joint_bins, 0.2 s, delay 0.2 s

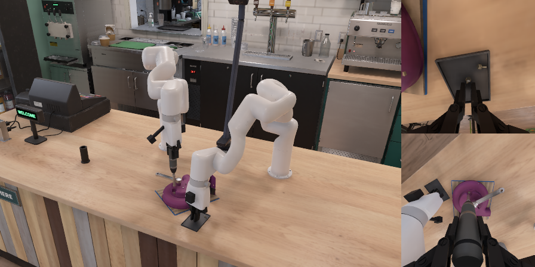R joints 23 11 11 97 -2 72 66, 509 -43 265, 0 1 -100, -53 -85 -1, 32. L joints 8 32 17 111 -20 31 -158, 584 98 34, 14 -3 -99, 27 96 0, 10. Camera 1584 590 962, -81 -38 -44, -43 90 0

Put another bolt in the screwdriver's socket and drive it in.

128 128 128 128 128 128 128 1 128 128 128 128 128 127 128 28
